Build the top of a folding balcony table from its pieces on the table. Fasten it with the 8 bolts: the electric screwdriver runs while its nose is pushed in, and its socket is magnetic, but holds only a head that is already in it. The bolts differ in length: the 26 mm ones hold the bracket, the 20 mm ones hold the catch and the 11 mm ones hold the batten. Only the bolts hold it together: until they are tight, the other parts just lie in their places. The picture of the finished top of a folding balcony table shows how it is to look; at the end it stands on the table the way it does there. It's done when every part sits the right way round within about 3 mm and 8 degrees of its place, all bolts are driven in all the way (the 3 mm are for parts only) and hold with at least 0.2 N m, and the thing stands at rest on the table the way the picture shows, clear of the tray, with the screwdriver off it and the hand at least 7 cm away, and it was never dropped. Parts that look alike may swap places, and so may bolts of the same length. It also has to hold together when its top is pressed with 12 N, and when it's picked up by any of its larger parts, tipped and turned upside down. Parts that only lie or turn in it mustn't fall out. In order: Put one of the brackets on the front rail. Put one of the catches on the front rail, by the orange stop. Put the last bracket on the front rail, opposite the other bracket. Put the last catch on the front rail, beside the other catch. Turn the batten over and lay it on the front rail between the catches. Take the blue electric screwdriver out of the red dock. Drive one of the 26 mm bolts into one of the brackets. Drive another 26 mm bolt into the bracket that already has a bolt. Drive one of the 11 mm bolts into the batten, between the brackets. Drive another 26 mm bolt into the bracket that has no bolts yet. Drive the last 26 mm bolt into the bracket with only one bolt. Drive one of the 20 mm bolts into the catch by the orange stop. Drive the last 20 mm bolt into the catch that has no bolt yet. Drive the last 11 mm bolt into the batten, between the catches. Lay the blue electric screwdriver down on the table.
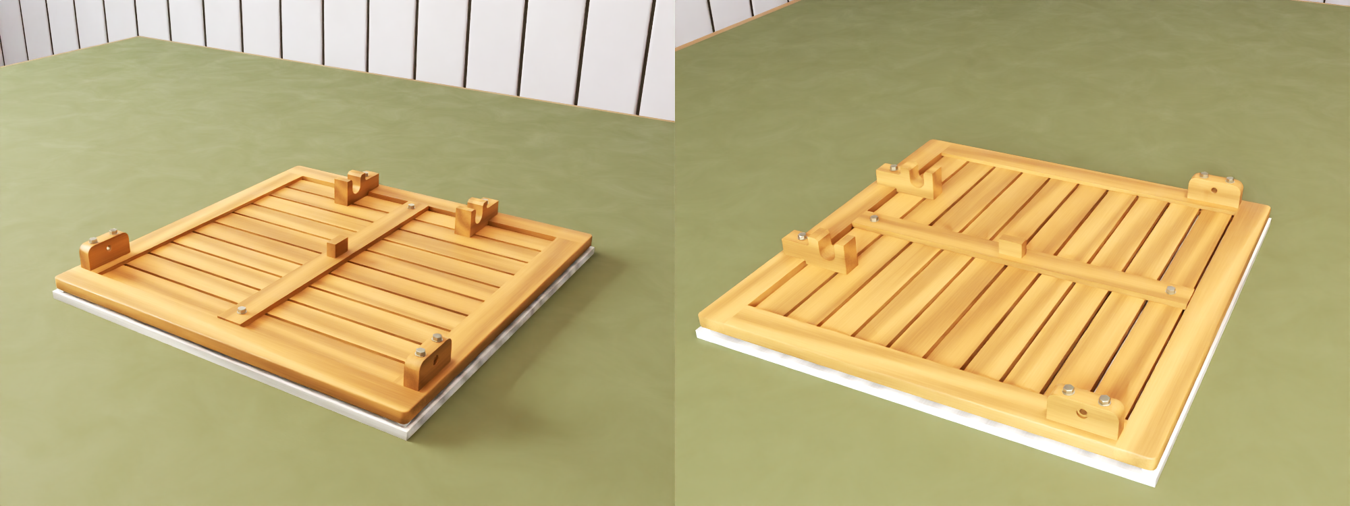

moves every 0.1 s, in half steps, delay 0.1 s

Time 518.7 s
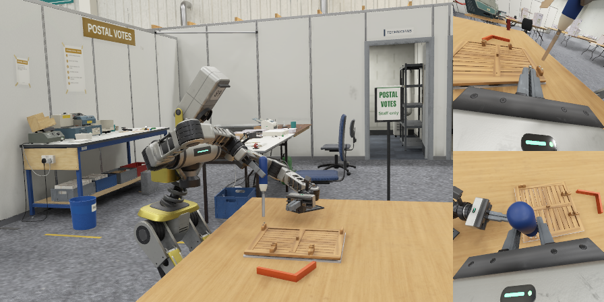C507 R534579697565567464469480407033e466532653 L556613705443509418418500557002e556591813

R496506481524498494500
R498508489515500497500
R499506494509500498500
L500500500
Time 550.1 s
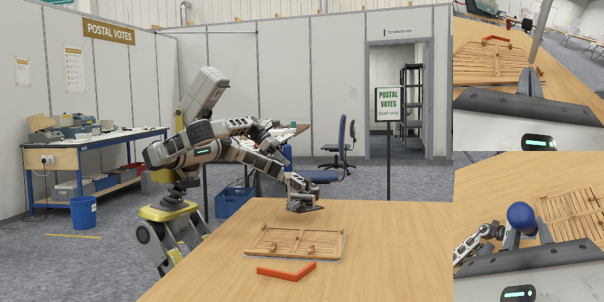C507 R558569705568570477467500406033e476532661 L556613705443509418418500557002e556592813

R498508500
R500508500
R500506500
R498508502 L500498500
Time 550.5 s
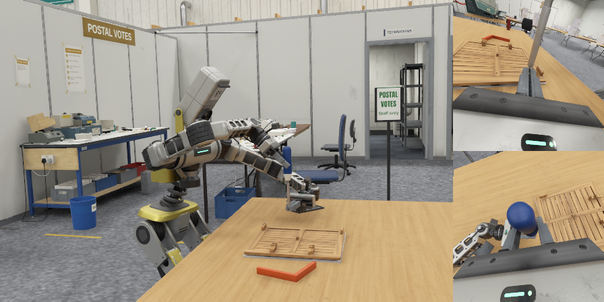C507 R558571705568570477467500406033e476533661 L556613705443509418418500557002e556592813

R498510502
R498510502
R500510500
R500510500
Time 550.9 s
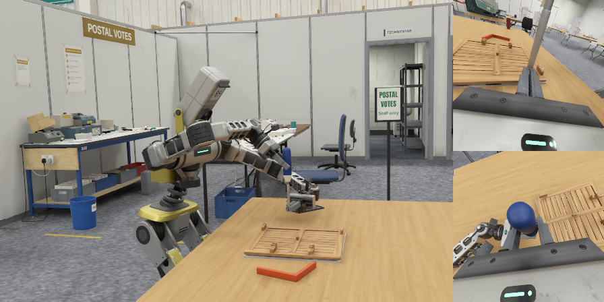C507 R558572705568569477467500406033e476534661 L556614705443510418418500557002e556592813

R500510500
hold
R498508502
hold
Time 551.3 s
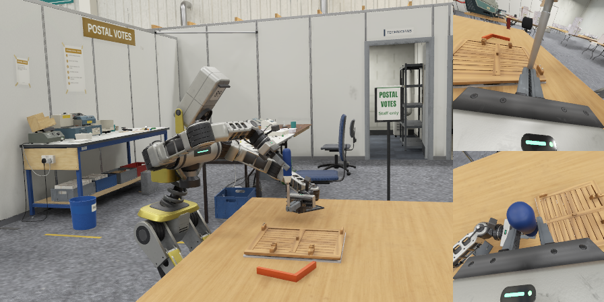C507 R558573705568569477467500406033e476534661 L556613705443510418418500557003e556591813

R500504500
hold
R500500500
R500498500
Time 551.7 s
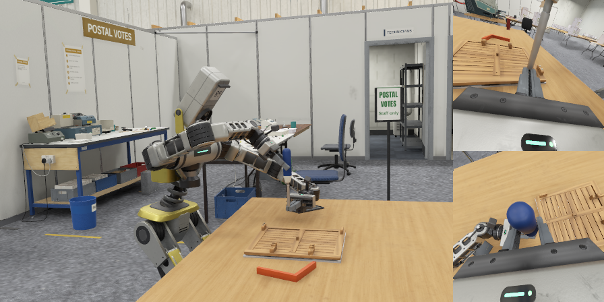C507 R558573705568570476467500406033e476534661 L556613705443509418418500557003e556592813

R502498500
R502500500
R500500500
hold
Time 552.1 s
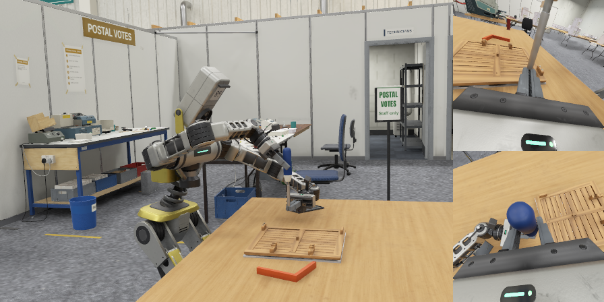C507 R558572705568570477467500406033e476534661 L556613705443509418418500557002e556591813

hold
hold
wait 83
L500500500500500500515
L500500500500500500510
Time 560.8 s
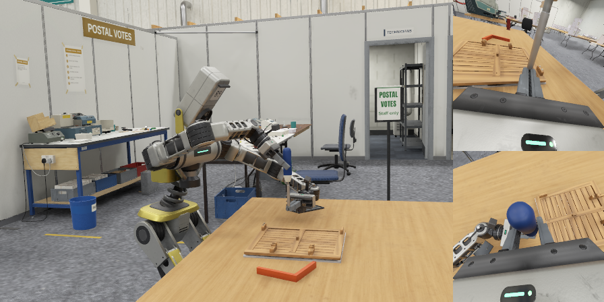C507 R558572704568570477467500406033e476534661 L556613705443509418418500557002e556592813

hold
hold
hold
hold
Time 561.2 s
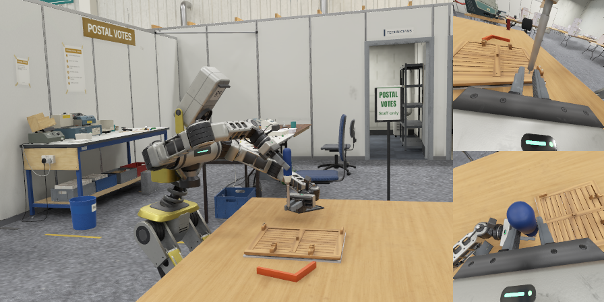C507 R558572704567570477467500406033e476534661 L556613705443509418418500557017e556592813

hold
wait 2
R500496500 L502498502
L505498507
R500492500 L510498512
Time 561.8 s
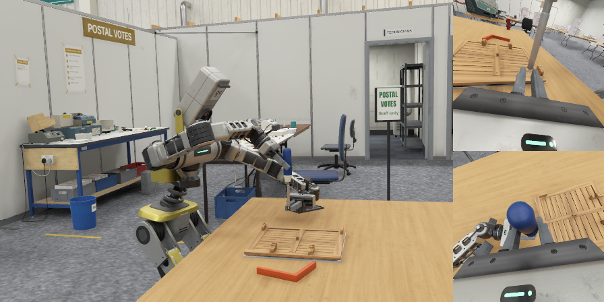C507 R558572704568570477467500406033e476534661 L556613706443509418418500557012e556591814

R500488498 L513498519500500500497
R502484492 L515498525504496501508
R505486483500502498500 L518498532508494502500
R513496466500506498500 L521500539514490503500
